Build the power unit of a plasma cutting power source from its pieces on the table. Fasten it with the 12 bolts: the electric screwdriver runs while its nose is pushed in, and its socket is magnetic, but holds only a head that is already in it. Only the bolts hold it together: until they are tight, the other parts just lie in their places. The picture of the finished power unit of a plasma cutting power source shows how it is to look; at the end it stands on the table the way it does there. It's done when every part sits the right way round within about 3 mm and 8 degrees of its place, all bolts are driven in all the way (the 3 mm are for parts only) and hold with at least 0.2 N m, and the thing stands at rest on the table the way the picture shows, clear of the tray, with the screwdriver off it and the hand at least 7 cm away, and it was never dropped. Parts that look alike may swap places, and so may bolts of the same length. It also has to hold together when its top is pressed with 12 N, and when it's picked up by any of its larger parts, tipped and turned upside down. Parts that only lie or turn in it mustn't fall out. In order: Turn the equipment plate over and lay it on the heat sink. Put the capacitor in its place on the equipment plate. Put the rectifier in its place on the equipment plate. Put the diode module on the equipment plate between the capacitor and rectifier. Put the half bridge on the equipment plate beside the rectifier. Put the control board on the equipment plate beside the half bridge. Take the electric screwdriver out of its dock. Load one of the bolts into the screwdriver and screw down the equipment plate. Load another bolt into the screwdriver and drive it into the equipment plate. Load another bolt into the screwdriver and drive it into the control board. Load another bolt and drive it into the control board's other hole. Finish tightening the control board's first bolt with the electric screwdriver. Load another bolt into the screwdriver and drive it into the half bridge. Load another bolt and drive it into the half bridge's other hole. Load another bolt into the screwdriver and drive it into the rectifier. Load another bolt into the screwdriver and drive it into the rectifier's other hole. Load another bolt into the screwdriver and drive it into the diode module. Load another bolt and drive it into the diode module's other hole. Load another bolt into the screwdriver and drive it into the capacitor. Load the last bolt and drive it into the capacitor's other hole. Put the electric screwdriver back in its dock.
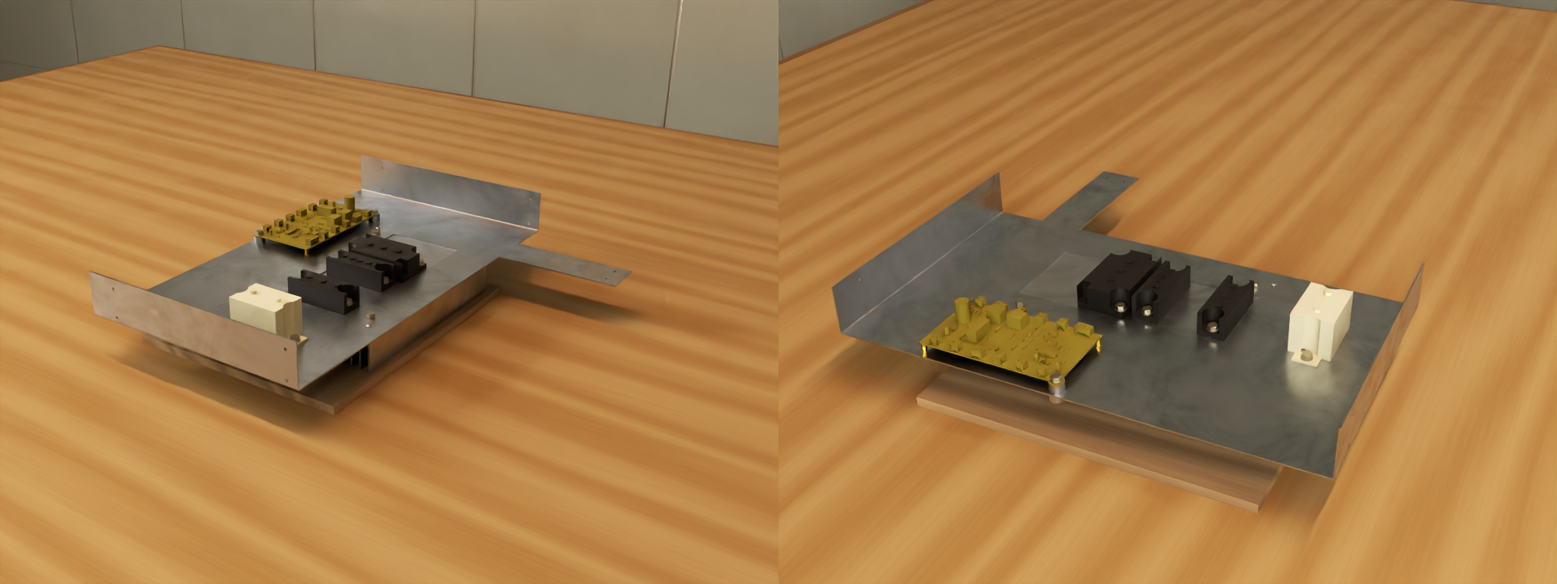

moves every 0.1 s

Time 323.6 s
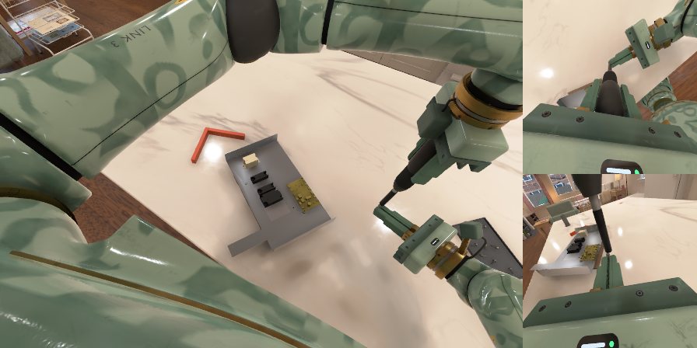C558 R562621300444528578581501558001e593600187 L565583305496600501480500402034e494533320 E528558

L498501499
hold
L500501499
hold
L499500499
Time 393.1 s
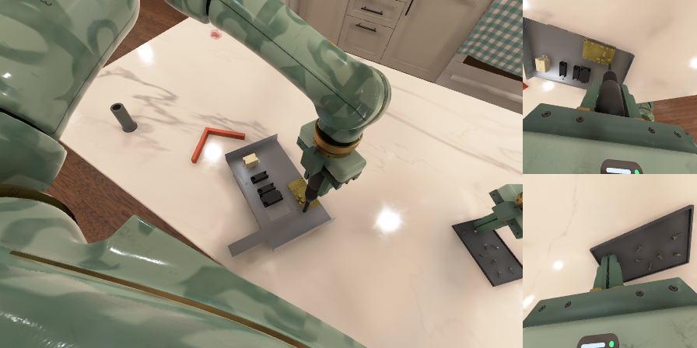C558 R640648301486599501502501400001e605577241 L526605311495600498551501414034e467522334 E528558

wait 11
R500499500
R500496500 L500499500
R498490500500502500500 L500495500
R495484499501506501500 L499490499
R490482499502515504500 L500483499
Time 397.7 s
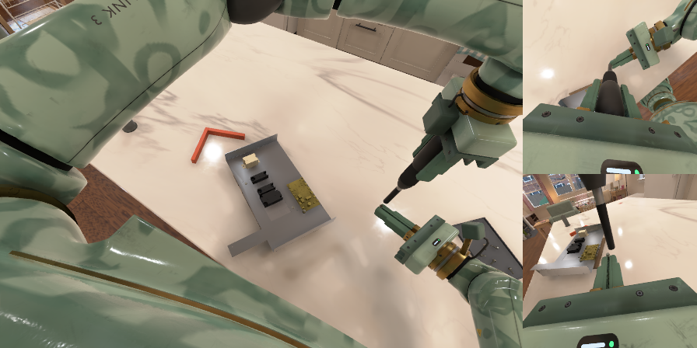C558 R563621300444528578582501558001e576608188 L567582306496600501480500402034e495521318 E528558

hold
R500500500
L499499499
hold
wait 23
L499499499
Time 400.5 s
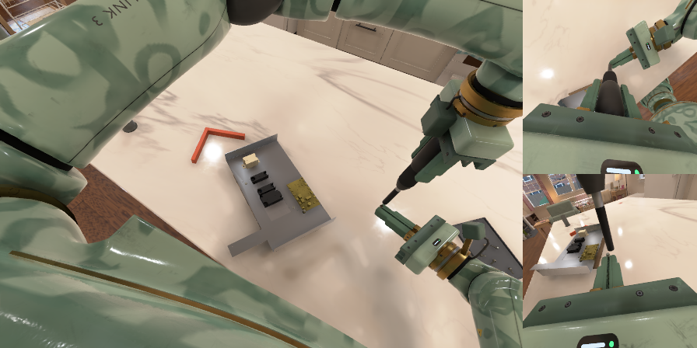C558 R563621300444528578581501558001e577608188 L566582305496600501480500402034e495522318 E528558

L498499498
L497500497
L497500496
L498501497
L499501499
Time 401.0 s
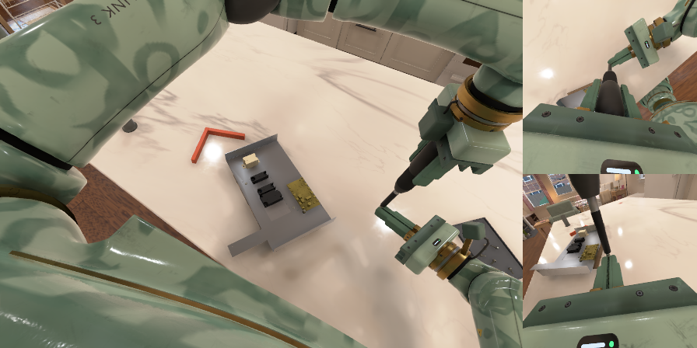C558 R563621300444528578581501558001e577608188 L565583304496600501480500402034e494522318 E528558

L499501500
hold
L500500499
L500500499
hold
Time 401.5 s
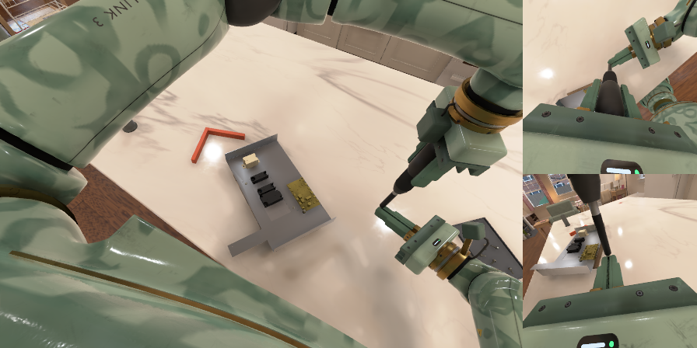C558 R563621300444529578581501558001e577608188 L565584304496600501480500402034e495522318 E528558

hold
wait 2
Le500505501
Re496502500
hold
hold
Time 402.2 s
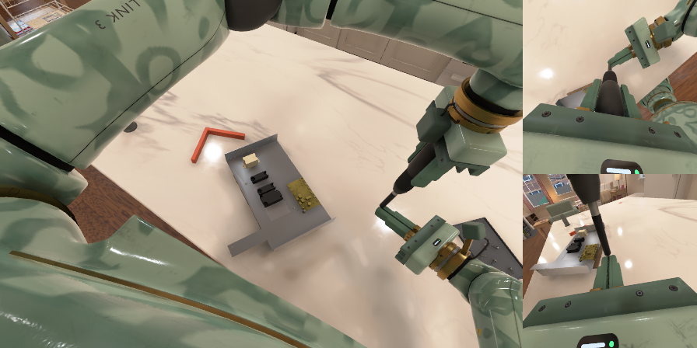C558 R563621300444529578582501558001e576609188 L565584304496600501480500402034e494524319 E528558

hold
hold
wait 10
L500499499500499500500
L500499499500491500500
L500499499500482500500
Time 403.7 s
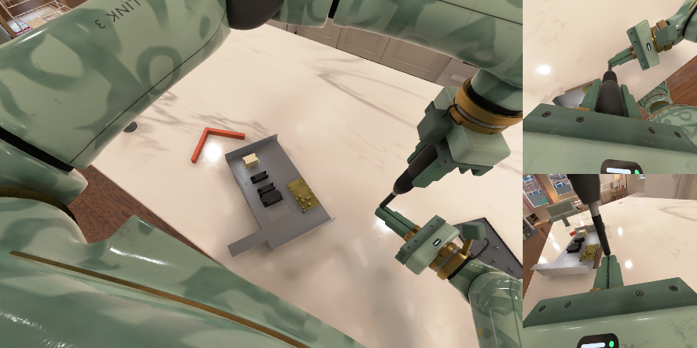C558 R563621300444528578581501558001e576609188 L565584304495600501490500401034e495523318 E528558

L499499500500477499500
L499498500500476499500
R499498500 L499499500500476500500
L499499499500476500500
L499499499500476500500
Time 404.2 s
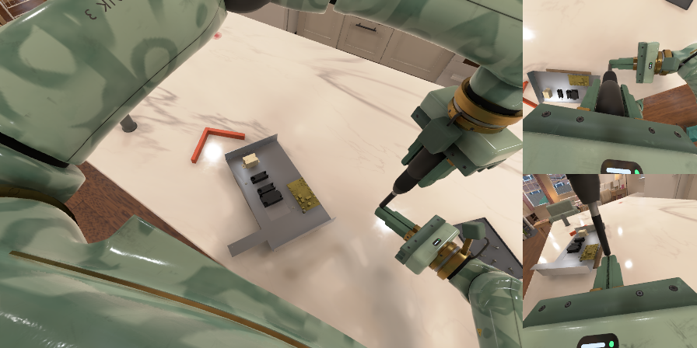C558 R563621300444529578581501558001e576609188 L563584304496600499534500406034e495519318 E528558

L499499500500476500500
L499499500500476500500
L500499499500477500500
L500499499500476500500
L500499499500476500500
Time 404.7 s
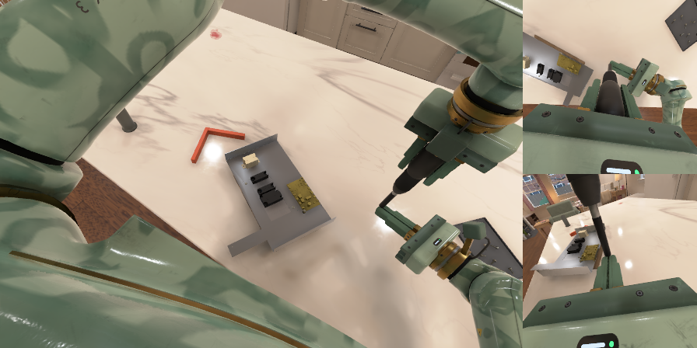C558 R563621300444528578581501558001e576609188 L562584304497600497573500431034e495514316 E528558

L499498499500476500500
L499498500500477500500
L499498500500477500500
L500498500500477500500
L500499499500485500500e500499499
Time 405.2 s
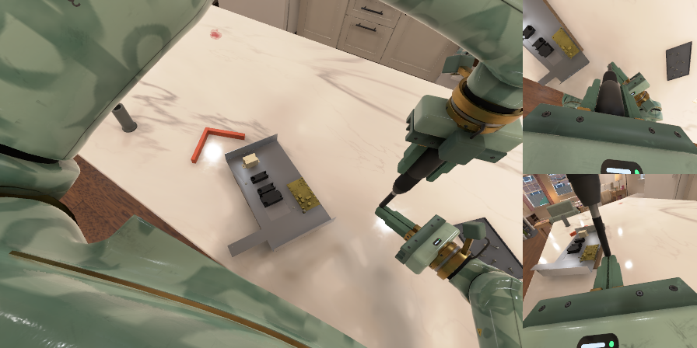C558 R563621300444528578581501558001e576609188 L561584303499600496595500468034e495510314 E528558

Re500500500
L499499500e499504503
Re499498500
hold
hold
